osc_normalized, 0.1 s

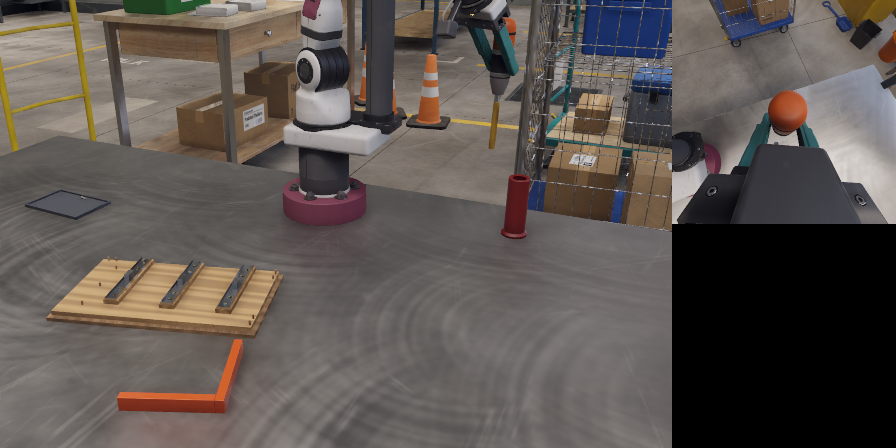R -6 334 1079, -54 24 -81, 42 91 -1, 34. Camera 1176 582 1318, -82 -39 -41, -42 91 -1

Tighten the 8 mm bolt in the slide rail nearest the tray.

[0.091, -0.108, -0.005, -0.028, -0.023, -0.072, 0.99]
